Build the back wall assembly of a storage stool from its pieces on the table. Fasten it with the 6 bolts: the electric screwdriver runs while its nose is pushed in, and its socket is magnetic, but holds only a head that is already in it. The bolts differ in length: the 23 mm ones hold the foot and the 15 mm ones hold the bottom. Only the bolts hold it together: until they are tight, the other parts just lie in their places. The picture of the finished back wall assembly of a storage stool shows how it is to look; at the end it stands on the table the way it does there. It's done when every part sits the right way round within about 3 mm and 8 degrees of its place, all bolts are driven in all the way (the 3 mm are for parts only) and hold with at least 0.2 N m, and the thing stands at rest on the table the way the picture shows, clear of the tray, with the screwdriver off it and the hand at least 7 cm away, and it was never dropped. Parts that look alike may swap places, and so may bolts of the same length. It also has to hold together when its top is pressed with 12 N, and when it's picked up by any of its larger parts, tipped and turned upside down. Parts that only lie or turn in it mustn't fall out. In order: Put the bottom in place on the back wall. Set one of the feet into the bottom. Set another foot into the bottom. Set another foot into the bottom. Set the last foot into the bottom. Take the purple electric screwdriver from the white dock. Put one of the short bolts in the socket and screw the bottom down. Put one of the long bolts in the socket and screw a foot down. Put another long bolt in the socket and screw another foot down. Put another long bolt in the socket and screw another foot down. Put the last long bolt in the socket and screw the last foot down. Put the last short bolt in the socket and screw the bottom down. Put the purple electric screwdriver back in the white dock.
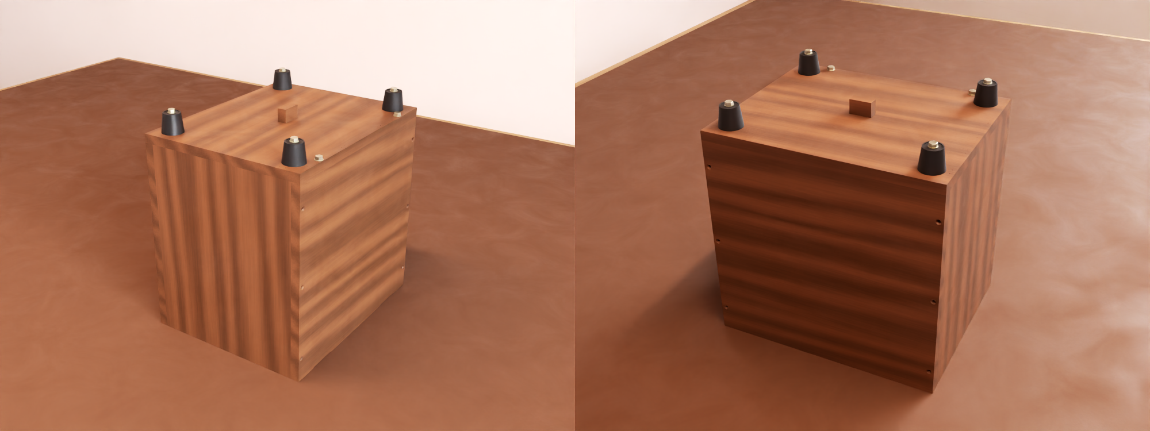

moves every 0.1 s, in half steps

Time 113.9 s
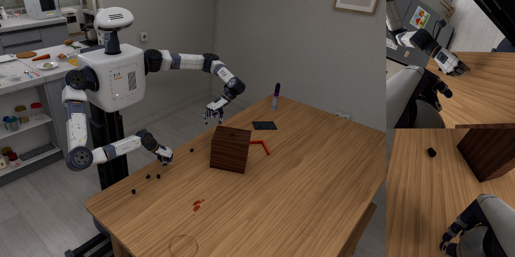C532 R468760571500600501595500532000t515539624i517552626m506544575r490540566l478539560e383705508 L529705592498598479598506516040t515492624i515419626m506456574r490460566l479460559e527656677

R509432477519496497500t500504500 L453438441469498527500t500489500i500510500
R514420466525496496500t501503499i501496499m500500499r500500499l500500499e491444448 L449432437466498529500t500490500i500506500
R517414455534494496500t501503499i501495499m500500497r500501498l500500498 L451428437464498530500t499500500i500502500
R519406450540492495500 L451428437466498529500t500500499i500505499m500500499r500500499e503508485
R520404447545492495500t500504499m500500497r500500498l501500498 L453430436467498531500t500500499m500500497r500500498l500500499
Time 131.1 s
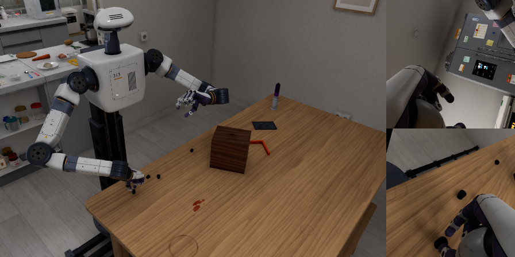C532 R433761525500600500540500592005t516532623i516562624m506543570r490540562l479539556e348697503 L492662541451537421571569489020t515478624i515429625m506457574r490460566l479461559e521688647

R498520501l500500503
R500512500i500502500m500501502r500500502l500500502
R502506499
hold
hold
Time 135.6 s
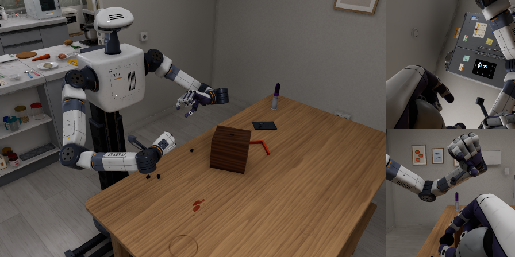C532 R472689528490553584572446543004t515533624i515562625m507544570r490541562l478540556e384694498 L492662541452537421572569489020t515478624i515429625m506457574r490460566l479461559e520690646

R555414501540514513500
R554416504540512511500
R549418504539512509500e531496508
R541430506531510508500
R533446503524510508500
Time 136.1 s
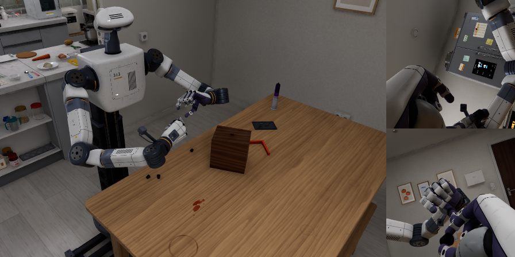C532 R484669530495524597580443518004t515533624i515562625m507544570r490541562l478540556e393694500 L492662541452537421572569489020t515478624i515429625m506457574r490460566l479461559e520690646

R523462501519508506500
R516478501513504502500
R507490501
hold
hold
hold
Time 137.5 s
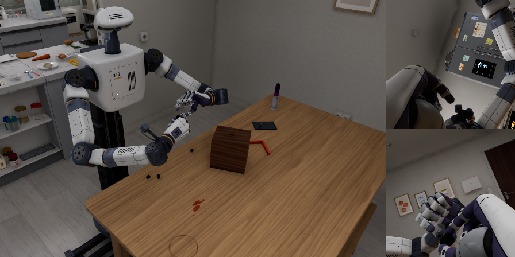C532 R487665530497517598581443512004t515533624i515562625m507544570r490541562l478540556e395694502 L491662539452537421572569489017t515475624i515431625m507457574r490460566l479461559e519690645

L488506477
L489506479t500493499i500506499m500500497r500500497l501500497
L489506483t499505501i499496501m500500502r500500502l500500502
L492506489r500500502
L495504491
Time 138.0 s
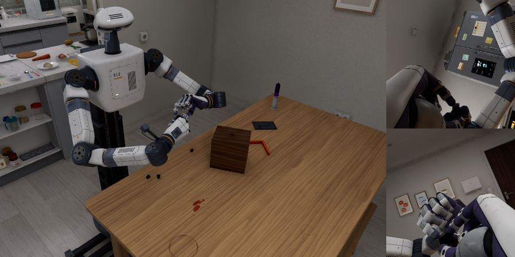C532 R487665530497517598581443512004t515533624i515562625m507544570r490541562l478540556e395694502 L488664534452537421572569489012t515472624i515434625m507457573r490460564l479461558e518692641

Lr500500502l500500501
L499500498
hold
Lt500494500i500504500
hold
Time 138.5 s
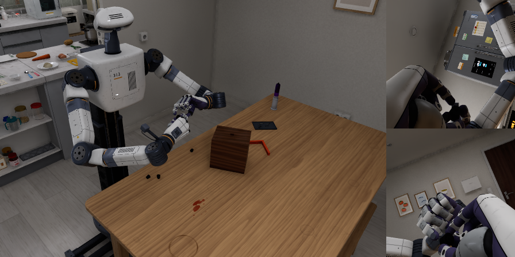C532 R487664530497517598581443512004t515533624i515562625m507544570r490541562l478540556e395694502 L488664534452537421572569489011t515471625i515434625m507457574r490460566l479461559e518692640

Li500504500
Lt500499500i499500500
Lt500495499i500504499m500500499r500500499
Lt501492498i501507498m500500497r500500497l500500498
Li501507498l501500497
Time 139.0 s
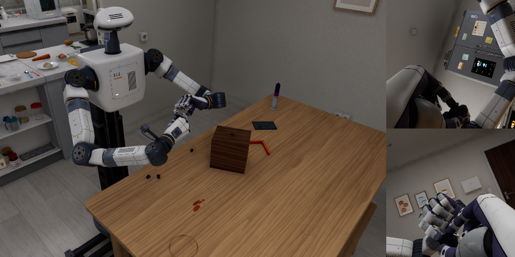C532 R487664530497517598581443512004t515533624i515562625m507544570r490541562l478540556e395694502 L488664534452537421572569489004t515467624i516439625m507457572r491460564l479461558e518692640

Lt501492498i501506499m500500497r500500497
Lm500500497r500500497l501499497
Lm500500497
Li501506498m500500497r500500497l500500498
Lt500494498i500505498m500500497r499500497l500500498
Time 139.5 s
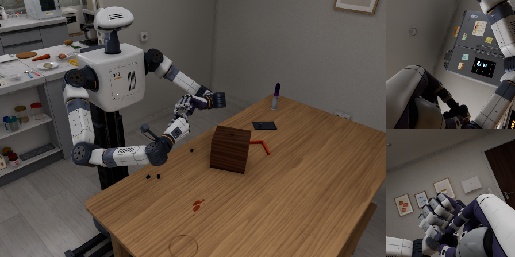C532 R487664530497517598581443512004t515533624i515562625m507544570r490541562l478540556e395694502 L488664534452537421572569489004t515466624i516439625m507456568r491460561l480461554e518692640

Lt500495499i500503499m500500497r499499498
Lm500499499l500499499
Lt501494498i501505499r500498499
Li501505499l500499500
Lt500495498i500504499
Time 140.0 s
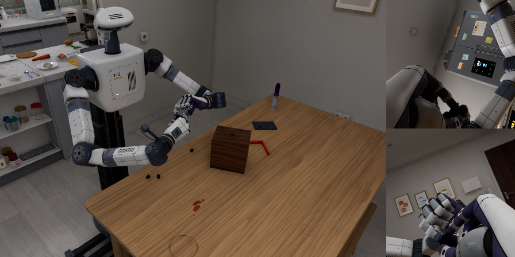C532 R487664530497517598581443512004t515533624i515562625m507544570r490541562l478540556e395694502 L488664534452537421572569489005t515466624i516439625m507456566r490458558l479459553e518692640

Lt500495499i500504499
Rt501503500 Lt500494499
Li501505498
Lt500493498
Rt500503499 Lt500494498i500504499
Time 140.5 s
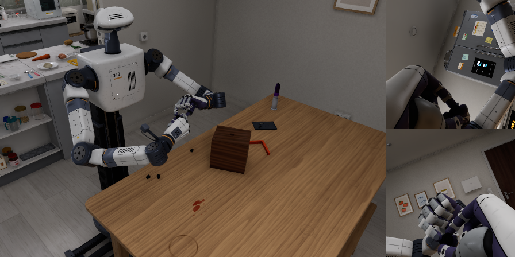C532 R487664530497517598581443512004t515533625i515562625m507544570r490541562l478540556e395694502 L488664534452537421572569489005t515466624i516439625m507456566r490458558l479459553e518692640

Li500504499
Lt501492498i501507499m500500499
Li501507498r500499499l500500499
Lt500493498m500500499
Lt500494499i501505499
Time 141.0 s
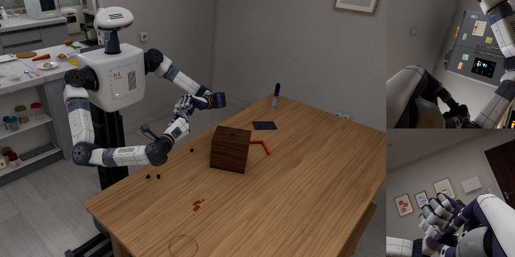C532 R487664530497517598581443512004t515533624i515562625m507544570r490541562l478540556e395694502 L488664534452537421572569489004t515466624i516439625m507455565r490457557l478459552e518692640

Lt500495499i500503499l500500501
Lt500496499m499500501r500501501
Lt500497499i500502499m499501502r500501502l501500502
Lm500501503r500501503l501501502
Lt500497499m500500503r500501503l501501502
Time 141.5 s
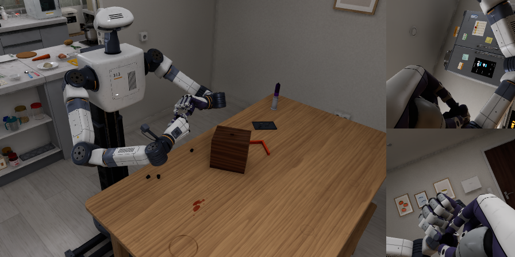C532 R487664530497517598581443512004t515533624i515562625m507544570r490541562l478540556e395694502 L488664534452537421572569489005t515467624i515438625m506457567r490458560l479460554e518692640

Lt500495499i500503500
Lt501494498i501505499r499500500
Li501506498m500500499r500499498l500499499
Lt500495499i500504499r500499498
Lt500496499i500503499
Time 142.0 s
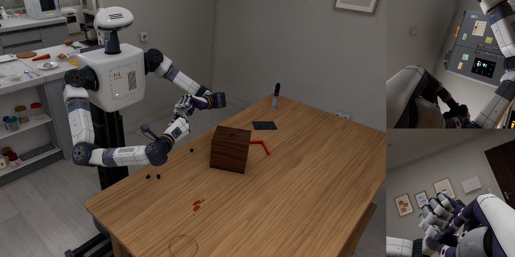C532 R487665530497517598581443512004t515533624i515562625m507544570r490541562l478540556e395694502 L488664534452537421572569489005t515467624i515439625m506456567r490458559l479459554e518692640

Lt500494499i501505499
Rt499503499 Lm500500499
Rt499502500i500499500 Lt500495499i500503499
Rt501500500i500499500 Lt500496499
Rt501498500i500502500 Lm500500501r500501501
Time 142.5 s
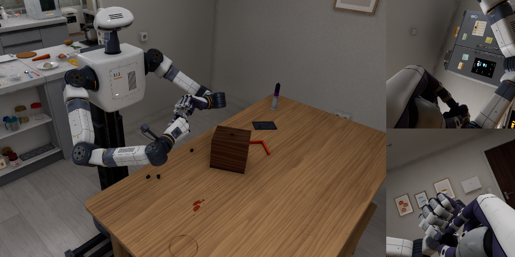C532 R487664530497517598581443512005t515533625i515562625m507544570r490541562l478540556e395694502 L488664534452537421572569489005t515467625i515439625m507456566r490458559l479459554e518692640

Rt500496500i500504500 Lt500497499i500502500m500500502l500500501
Rt500492500i500508500m500500501r500500501l500500501 Ll500501501
Ri500505500m500500502r500500502l500500502 Lr500500501l500501501
Lm500500501
Rt500498500m500500502r500500502 Lr500500501l500500501
Rm500500502r500499502l501499501 Lm500500501
hold
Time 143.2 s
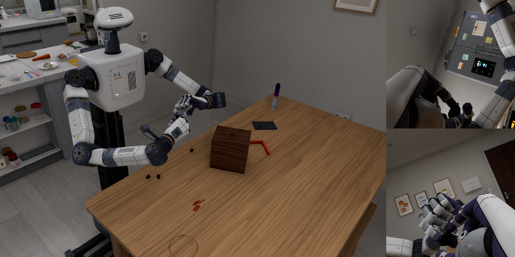C532 R487665530497517598581443512017t515524625i515569625m507544572r490540565l479539559e395694502 L488664534452537421572569489005t515466624i515438626m507456569r490459561l478460556e518692640

Rm499500502l500500501 Lt500498500
R501500497 L501500502m500500501
R499498494 L505498506
R501498488 L508494511t501496499i501504499r500500501
R499500485498502501500 L514492518504500503500
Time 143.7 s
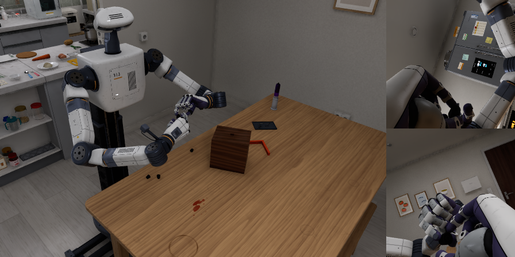C532 R487664529497517598581443512017t515524625i516569625m506543574r490540566l478539559e395694501 L488664534452537421572569489005t515467625i515438626m507456570r490459562l478460556e518692641

R497506481496502502500 L524494524505496506500
R493518486489502501500t500499500i500502500 L535498529510492511500
R487534493481502503500 L548502531517488516500
R483552507471504504500 L561508531525482521500t500497499
R476570519463508506500 L574516534532478526500
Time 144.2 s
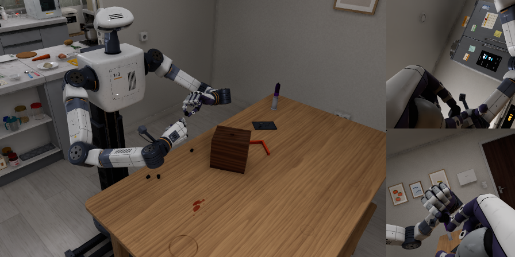C532 R485671526499529596583447517019t515523625i516571625m506544574r490540566l478539560e392693499 L499664541454542421564577503005t515467625i516438626m507456570r490459562l478460556e519690650

R473582530455510505500i499500500e442500483 L581522534536474531500
R471588535454508506500 L585526532538472534500e501488558
R469592536452508507500 L586528530538472534500
R468594539452510507500 L586528527537472532500
R465594541451510505500 L585528528537472532500
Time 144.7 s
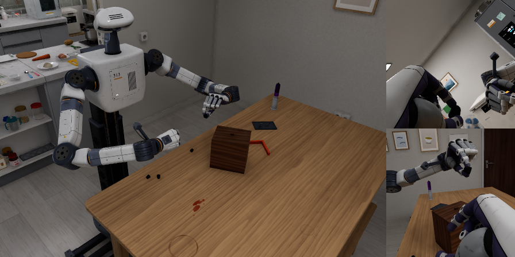C532 R479692533503561579587459528019t515523625i515571625m506544574r490540566l478539560e377693496 L517670549458553426539584538005t515467625i516439625m507456570r490459562l478460556e520686664

R464596544451508505500 L583530529538472534500
R466594543451508505500 L579528531538472534500e511456542
R468596542452510507500 L584528531540472533500
R469596541452510507500 L583530529539472532500
R468598542452510507500 L580534528537472532500
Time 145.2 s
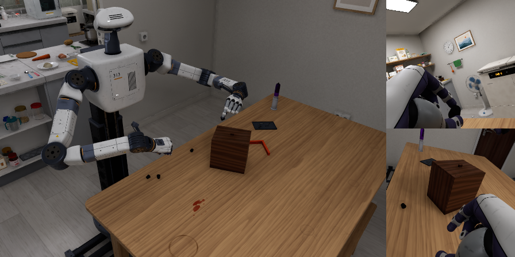C532 R469719543504590544592480534019t515523625i515571625m506544574r490540566l478539560e367692495 L540678557457565437499570572005t515467625i516439625m507456570r490459562l478460556e522676673

R468598542452508507500 L575542526537472532500
R467594540453508504500 L572550526540472533500
R469590536457508504500 L569558520540472533500
R475584529465506502500 L567562521540472533500e512474489
R483574520474506502500 L564564519537472532500
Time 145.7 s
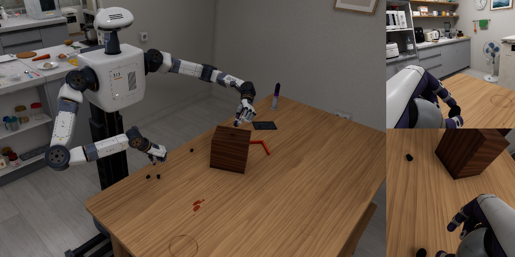C532 R461743551501600509595496532019t515523625i515571625m506544574r490540566l478539560e365700502 L558691564451570449464537586005t515467625i516439625m507456570r490459562l478460556e525670674

R491562514483504502500 L562566519536474531500
R495548507489502501500 L554568517533476528500
R499532503 L545568517528480524500
R500518500 L534564514523486517500
L523556509515490510500
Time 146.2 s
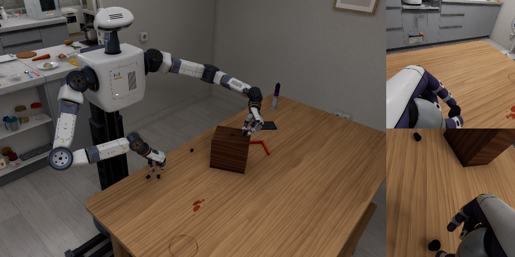C532 R460753553500600500595500531019t515523625i515571625m506544574r490540566l478539560e364704506 L569706568444570457444506583005t515467625i516439625m507456570r490459562l478460556e527669667

L511544503
L501532502503498501500
R500500500 L497516499
hold
L500502500
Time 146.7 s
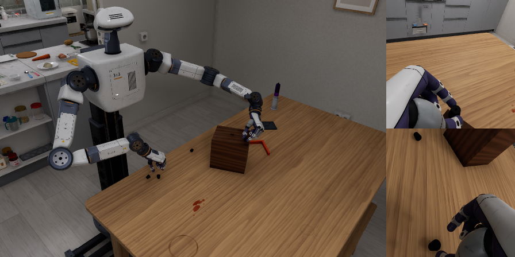C532 R460754553500600500595500531019t515523625i515571625m506544574r490540566l478539560e364704506 L571714569443571458441500581005t515467625i516439625m507456570r490459562l478460556e527672665

hold
Lt501496499
hold
hold
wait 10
L500502500
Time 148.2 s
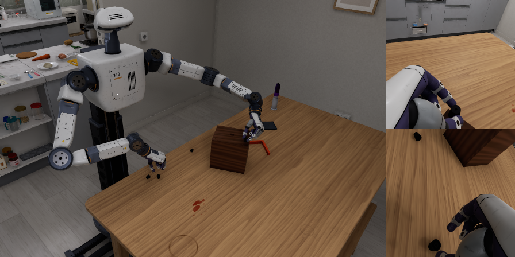C532 R460754553500600500595500531019t515523625i515571625m506544574r490540566l478539560e364704506 L571715569443571458441500581005t516467624i516439625m507456570r490459562l478460556e527672665

L501506502
L501512502
L503516501
L503518501
L503516501e501500497
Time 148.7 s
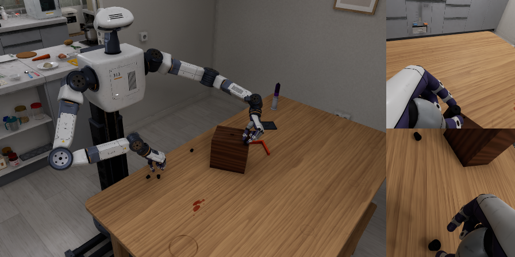C532 R460754553500600500595500531019t515523625i515571625m506544574r490540566l478539560e364704506 L572717569443571458441500581005t516467624i516439625m507456570r490459562l478460556e526673664

L501512502t500497499
L501506502
L500504500
L500502500
Lt500498500i500502500
